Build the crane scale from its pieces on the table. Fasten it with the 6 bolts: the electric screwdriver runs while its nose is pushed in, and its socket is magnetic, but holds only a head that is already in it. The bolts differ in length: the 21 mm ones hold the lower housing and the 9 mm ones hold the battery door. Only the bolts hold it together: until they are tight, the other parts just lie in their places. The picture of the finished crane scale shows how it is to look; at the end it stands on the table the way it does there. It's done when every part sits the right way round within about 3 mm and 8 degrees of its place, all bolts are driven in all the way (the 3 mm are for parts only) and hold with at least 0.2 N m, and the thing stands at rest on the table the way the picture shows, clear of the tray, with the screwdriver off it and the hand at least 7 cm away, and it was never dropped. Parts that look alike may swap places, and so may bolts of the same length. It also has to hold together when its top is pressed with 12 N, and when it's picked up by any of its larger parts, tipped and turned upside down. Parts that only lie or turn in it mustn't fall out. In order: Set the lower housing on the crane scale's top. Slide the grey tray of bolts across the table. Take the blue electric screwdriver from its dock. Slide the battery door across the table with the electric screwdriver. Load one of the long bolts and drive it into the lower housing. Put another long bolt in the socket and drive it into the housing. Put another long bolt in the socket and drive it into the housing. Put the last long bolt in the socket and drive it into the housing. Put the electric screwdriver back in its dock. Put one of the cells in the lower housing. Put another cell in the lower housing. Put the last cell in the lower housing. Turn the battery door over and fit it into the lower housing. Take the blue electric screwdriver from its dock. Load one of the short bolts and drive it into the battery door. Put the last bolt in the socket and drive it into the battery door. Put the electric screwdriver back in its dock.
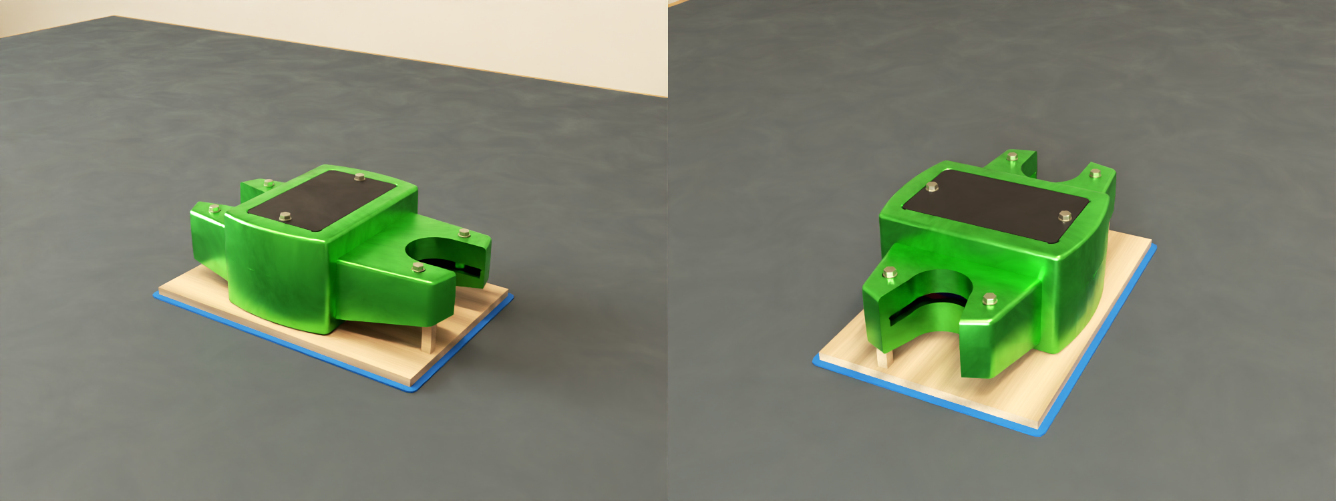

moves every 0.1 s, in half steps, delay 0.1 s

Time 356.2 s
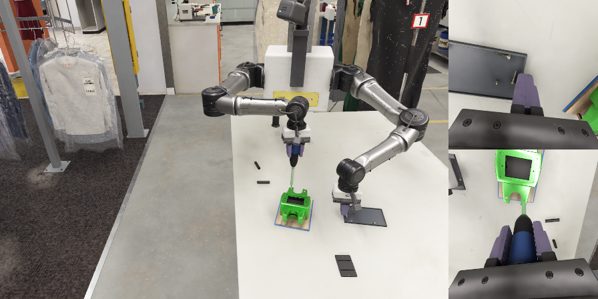C531 R561667519499600494400499499031e488626558 L606715493501600500402501519000e674646534

R500510500
R500510500
R500508500
R500510500
R500508500
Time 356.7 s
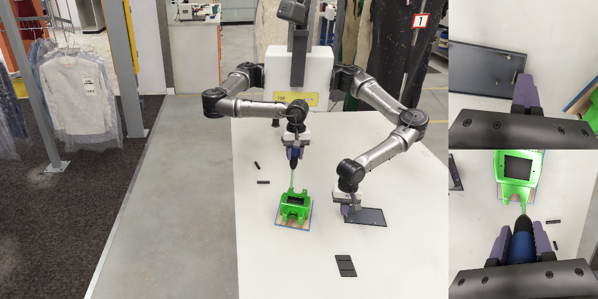C531 R561670519499600493400499499031e488627558 L606715493501600500402501519000e674646534

R500506500
R500498500
hold
hold
hold
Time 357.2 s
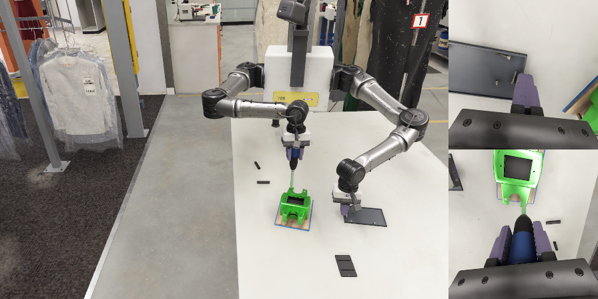C531 R561671519499600494400499499031e488628558 L606715493501600500402501519000e674646534

hold
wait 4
R500502502
R500506502
R500510502
hold
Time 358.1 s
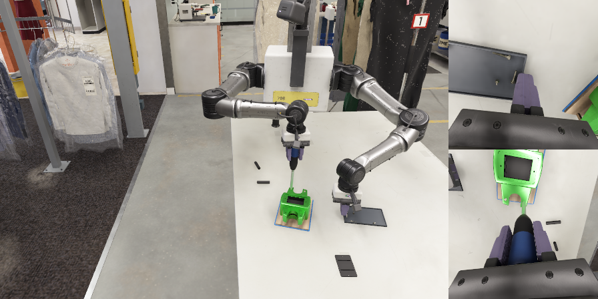C531 R561671519499600493400499499031e488628558 L606715493501600500402501519000e674646534

hold
R498508504
hold
hold
hold
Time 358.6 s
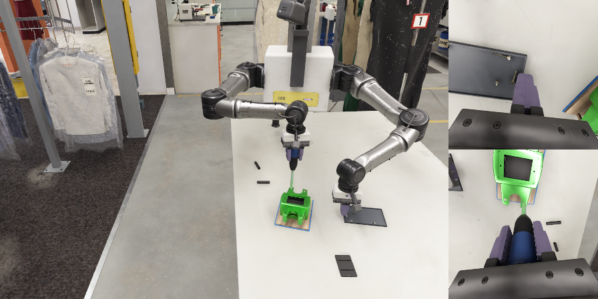C531 R561671519499600493400499499031e488628558 L606715493501600500402501519000e674646534

hold
hold
Re502532500
hold
R500510502
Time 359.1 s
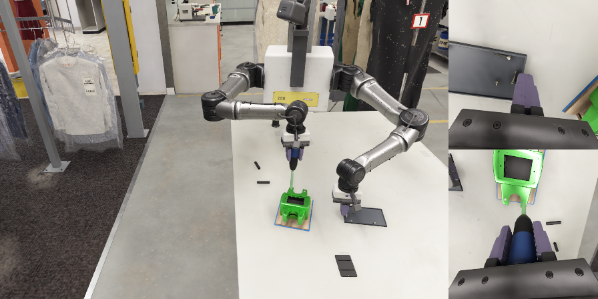C531 R561671519499600493400499499031e488630558 L606715493501600500402501519000e674646534

hold
hold
hold
hold
hold
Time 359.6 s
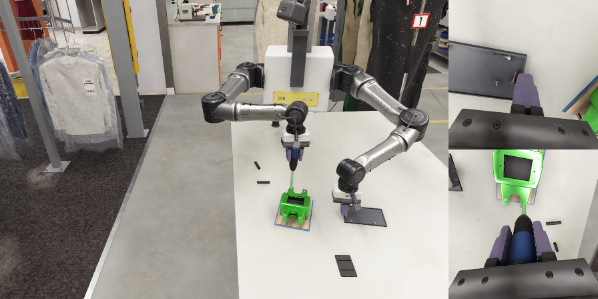C531 R561672519499600493400499499031e488632558 L606715493501600500402501519000e674646534

R500508502
hold
hold
hold
R500508502
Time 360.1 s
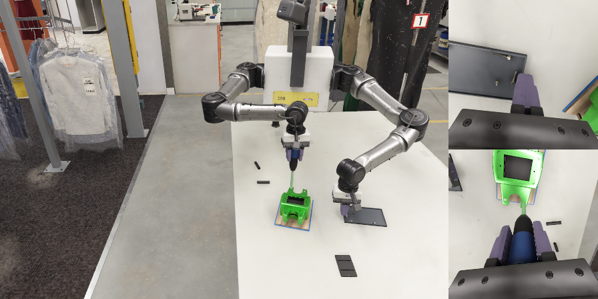C531 R561672519499600493400499499031e488632558 L606715493501600500402501519000e674646534

hold
hold
R498508502
hold
R500508502
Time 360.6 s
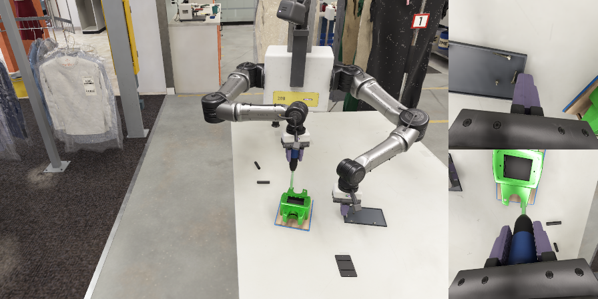C531 R561672519499600493400499499031e488632558 L606715493501600500402501519000e674646534

R500508504
hold
R500508502
hold
R500510502
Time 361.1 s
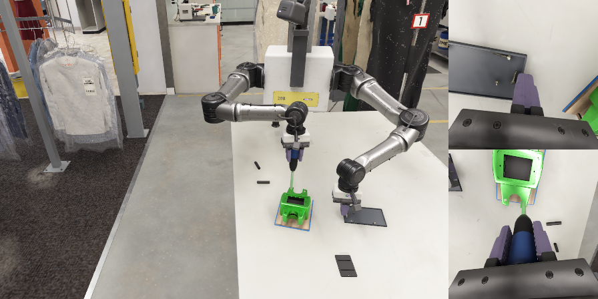C531 R561672519499600493400499499031e488632558 L606715493501600500402501519000e674646534

hold
hold
hold
hold
hold
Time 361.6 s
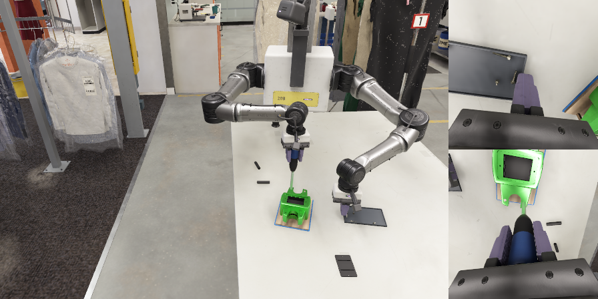C531 R561672519499600493400499499031e488633558 L606715493501600500402501519000e674646534

hold
R498510502
hold
hold
hold
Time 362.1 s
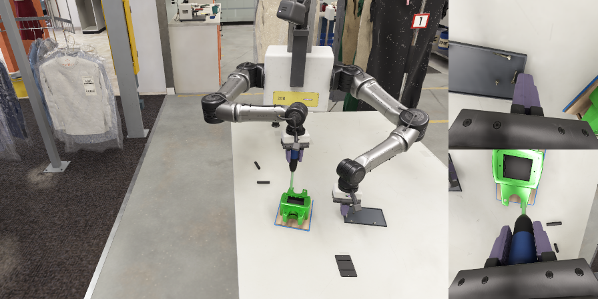C531 R561673519499600493400499499031e488633558 L606715493501600500402501519000e674646534

hold
hold
R500508502
hold
R500510502
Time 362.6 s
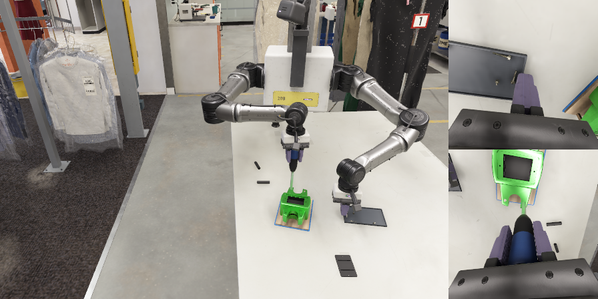C531 R561673519499600493400499499031e488633558 L606715493501600500402501519000e674646534

hold
hold
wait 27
L500506502
L500510502
L500514502
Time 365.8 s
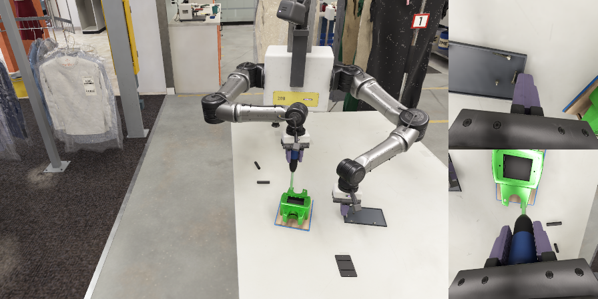C531 R561673519499600493400499499031e488633558 L606716493501600500402501519000e674646534

L500512500
L500512500
L500512502
L500500502
hold
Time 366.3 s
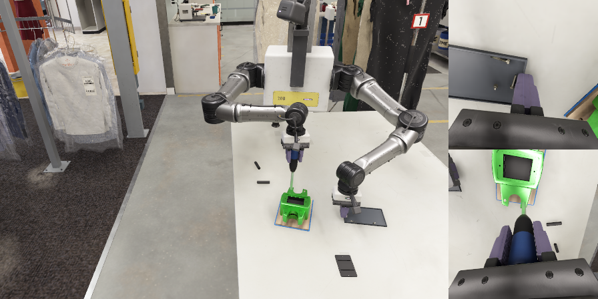C531 R561673519499600493400499499031e488633558 L606718493501600500402501519000e673648534

hold
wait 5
L506502498
L512502494
L518502492
L520502492
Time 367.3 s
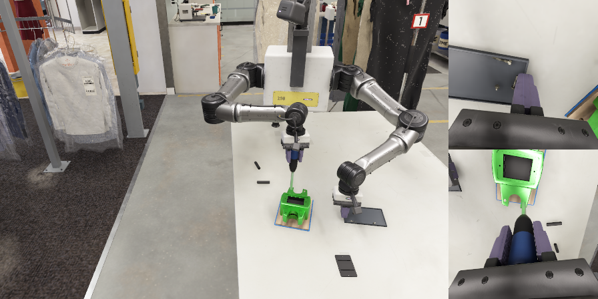C531 R561673519499600493400499499031e488633558 L607718492501600500402501519000e674647534

L518502492
L516502494
L510502498
hold
hold
